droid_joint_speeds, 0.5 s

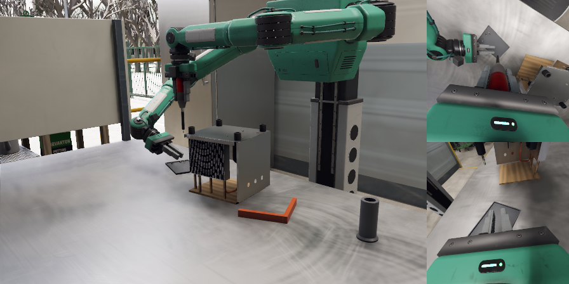R joints 44 50 -73 70 -42 74 -113, 528 -263 53, -24 87 -42, 96 27 0, 15. L joints 87 -14 -90 69 -93 89 97, 519 -236 269, 0 0 -100, -23 97 0, 34. Torso joints 709. Camera 1343 864 438, -64 -73 -24, -75 67 -3

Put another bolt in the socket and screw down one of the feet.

[0.14, 0.05, 0.02, 0.33, 0.03, -0.13, 0.32, 0.87, 0.15, 0.02, 0.12, 0.03, 0.10, 0.13, 0.01, 0.78, 0.004]
